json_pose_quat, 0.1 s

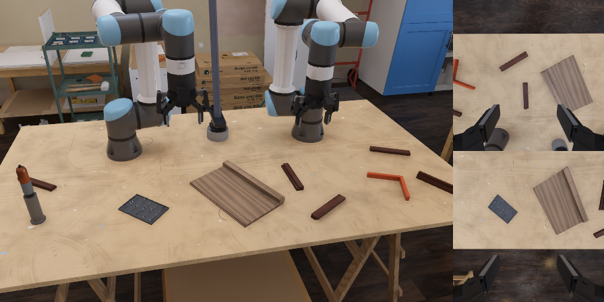R 526 -195 1129, 0 0 -100, 0 100 0, 85. L 519 208 1086, 0 1 -100, 0 -100 -1, 85. Camera 1469 -268 1615, -83 18 -53, 20 98 1
{"right": {"position": [0.526, -0.195, 1.129], "rotation": [0.001, 0.000, -1.000, 0.001], "gripper": 0.085}, "left": {"position": [0.519, 0.208, 1.086], "rotation": [0.006, -1.000, 0.000, 0.002], "gripper": 0.085}}

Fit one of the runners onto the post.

{"left": {"position": [0.518, 0.209, 1.084]}}
